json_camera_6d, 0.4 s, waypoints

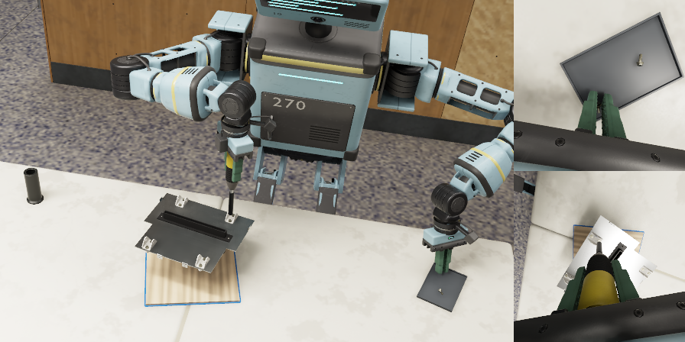R -60 1 1640, -7 79 61, 42 58 -70, 35. L 506 265 1816, 2 92 40, -93 16 -32, 9. Base. Camera 1291, 7 -79 -60
{"right": {"position": [-0.060, 0.001, 1.640], "rotation": [0.903, -0.207, 0.377, 0.424, 0.576, -0.699], "gripper": 0.035}, "left": {"position": [0.506, 0.265, 1.816], "rotation": [0.358, 0.365, -0.860, -0.934, 0.160, -0.321], "gripper": 0.009}, "base": [0.000, 0.000, 0.000]}

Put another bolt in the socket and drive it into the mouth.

{"right": {"position": [-0.060, 0.000, 1.640], "rotation": [0.903, -0.207, 0.377, 0.424, 0.576, -0.699], "gripper": 0.025}, "left": {"position": [0.517, 0.281, 1.794], "rotation": [0.358, 0.365, -0.859, -0.933, 0.160, -0.321], "gripper": 0.008}, "base": [0.000, 0.000, 0.000]}
